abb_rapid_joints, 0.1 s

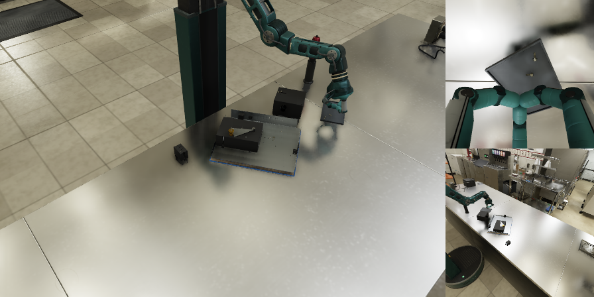R joints -13 33 62 -17 -64 -131, 609 124 43, -1 22 -97, -87 48 12, 0, tips 0 -8 135, 7 4 134, -8 4 135. Torso joints 679. Base. Camera 1154 -1002 932, -54 48 -69, 67 74 0
MoveAbsJ [-12.8,33.3,62.0,-16.6,-64.3,-130.7], vmax, fine, tool0;
g_MoveTo 0.2;
Set_thumb [0.0,-8.2,134.6];
Set_index [6.9,4.0,134.4];
Set_middle [-7.7,4.5,134.7];
Set_torso [678.8];
Set_base [0.0,0.0,0.0];

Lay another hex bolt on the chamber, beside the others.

MoveAbsJ [-11.0,32.4,65.5,-15.6,-71.3,-117.2], vmax, fine, tool0;
g_MoveTo 0.0;
Set_thumb [0.0,-1.8,130.4];
Set_index [-6.1,-2.0,121.4];
Set_middle [3.2,-0.5,127.6];
Set_base [0.3,0.0,0.0];
